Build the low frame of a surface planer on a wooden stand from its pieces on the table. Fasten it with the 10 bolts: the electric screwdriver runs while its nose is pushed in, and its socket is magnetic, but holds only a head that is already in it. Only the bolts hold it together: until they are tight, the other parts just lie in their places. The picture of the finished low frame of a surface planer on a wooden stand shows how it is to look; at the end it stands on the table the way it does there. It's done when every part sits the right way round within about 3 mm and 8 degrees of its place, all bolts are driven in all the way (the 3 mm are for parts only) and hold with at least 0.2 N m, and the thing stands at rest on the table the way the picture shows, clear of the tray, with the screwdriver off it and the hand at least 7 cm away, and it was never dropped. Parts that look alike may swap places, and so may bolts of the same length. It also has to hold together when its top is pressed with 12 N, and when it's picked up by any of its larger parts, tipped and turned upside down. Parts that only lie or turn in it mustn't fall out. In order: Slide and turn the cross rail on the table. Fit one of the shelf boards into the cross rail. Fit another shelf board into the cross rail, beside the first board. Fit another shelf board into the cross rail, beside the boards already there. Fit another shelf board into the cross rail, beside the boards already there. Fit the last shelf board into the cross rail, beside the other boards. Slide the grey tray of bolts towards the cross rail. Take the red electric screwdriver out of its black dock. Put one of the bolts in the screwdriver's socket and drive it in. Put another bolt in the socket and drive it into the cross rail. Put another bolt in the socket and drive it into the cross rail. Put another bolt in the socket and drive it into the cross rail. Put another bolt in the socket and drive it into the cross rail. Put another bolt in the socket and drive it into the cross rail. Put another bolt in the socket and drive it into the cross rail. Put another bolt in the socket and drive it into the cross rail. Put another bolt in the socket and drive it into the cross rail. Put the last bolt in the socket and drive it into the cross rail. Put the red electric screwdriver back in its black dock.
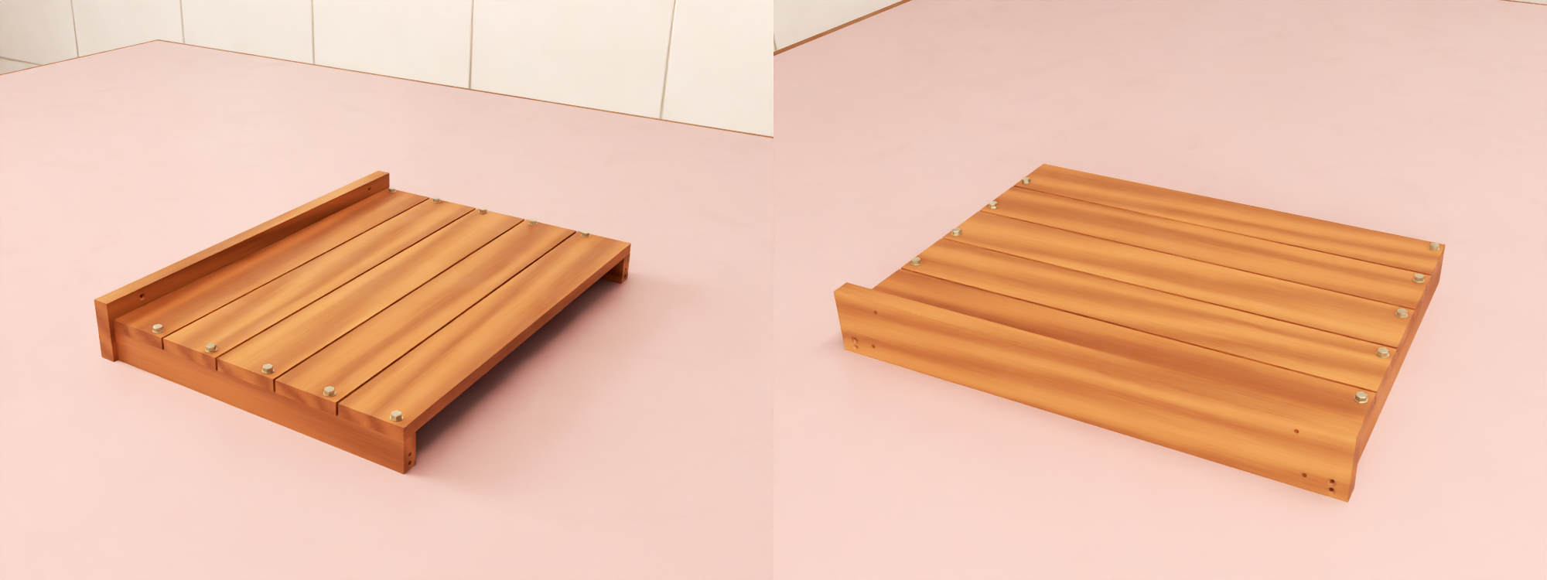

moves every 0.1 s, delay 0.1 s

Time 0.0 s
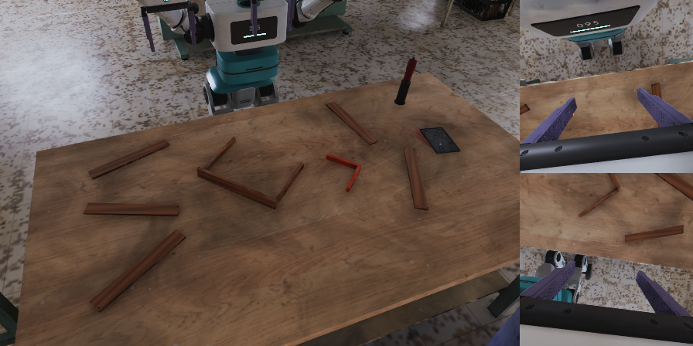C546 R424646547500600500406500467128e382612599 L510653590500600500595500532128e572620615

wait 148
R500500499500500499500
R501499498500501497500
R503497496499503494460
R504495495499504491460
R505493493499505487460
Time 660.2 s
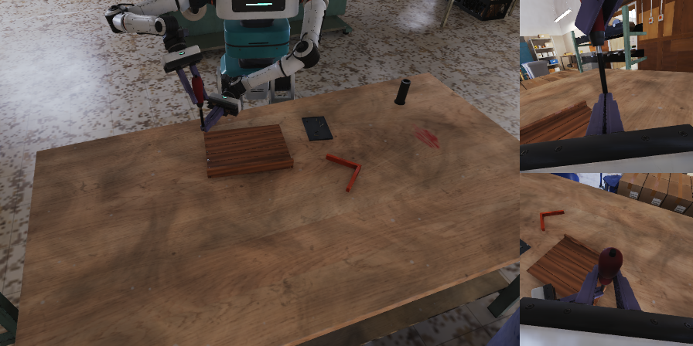C546 R448677511541571442418501443029e365644599 L446709513456511411410500544003e542664571

R499504501 L500497500499499501509
hold
L500498500499500500500
R500503501
R500501501
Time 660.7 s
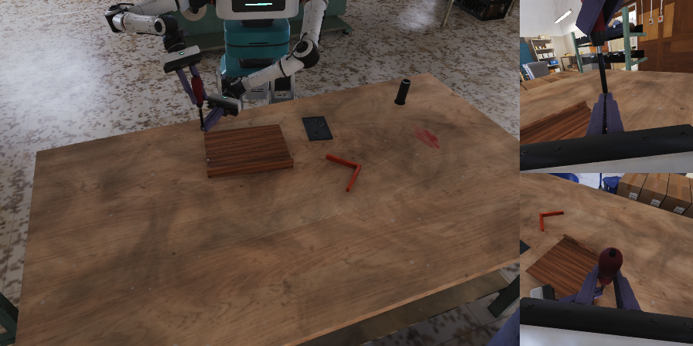C546 R448677511540571442418500443029e365644599 L446709514456511411410500544003e541665571

R500500500500500500500 L500501500500500500497
hold
hold
L500500501
R500500501
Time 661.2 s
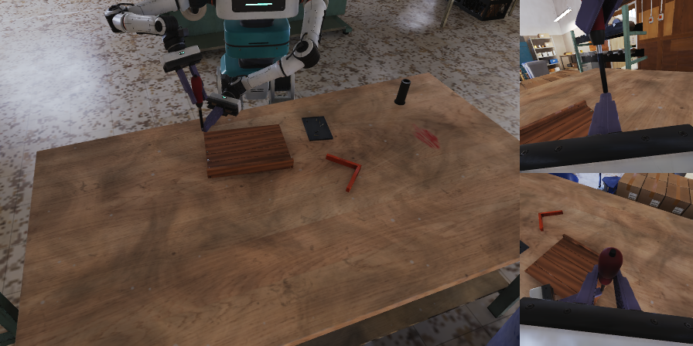C546 R447677511540570441418500443029e365644599 L446709513456512411410500544000e542664571

hold
hold
hold
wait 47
L501499503
L503500505
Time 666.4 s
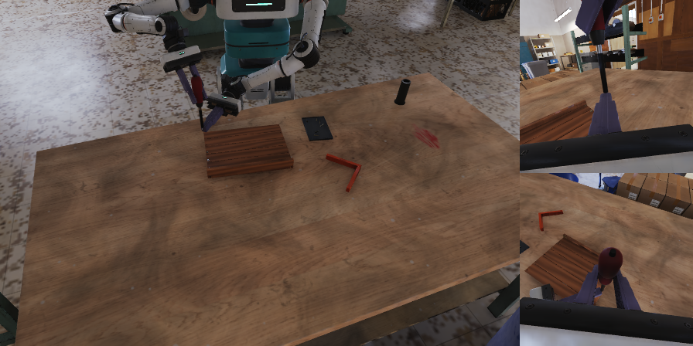C546 R447677511540571441418500443029e365644599 L446709514456511411410500544000e541664571

L506500507502500499500
R501500500 L510501507505500498500
R501502500 L515502502508499496500
R501506500 L518504497511499494500
R501513501 L516507491514500493500
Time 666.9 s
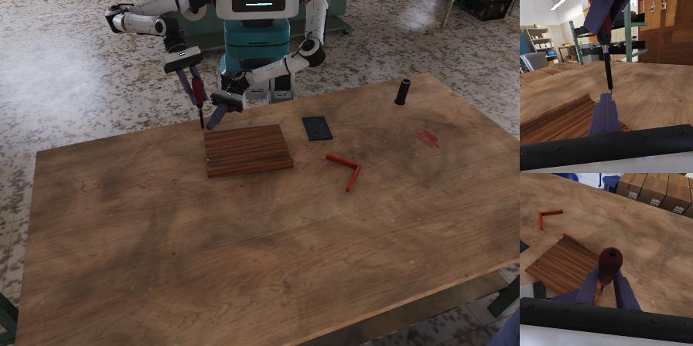C546 R448678511540571442418500443029e365644599 L452710516458522412410500543000e547662569

R503518502501500500500 L512511487515500493500
R503521502 L506517487515500493500
R503521501 L502521487514500494500
R502517501 L498521491510500495500
R501511500 L497520494506500497500
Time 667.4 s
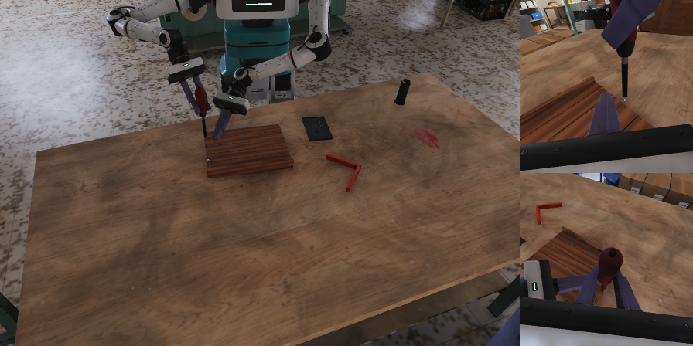C546 R449689511540571442418500443029e366647600 L456718509462549421410500543000e551654566

R501507500 L498517498504500499500
R501503500 L499512500
L500507500
L501504500
hold
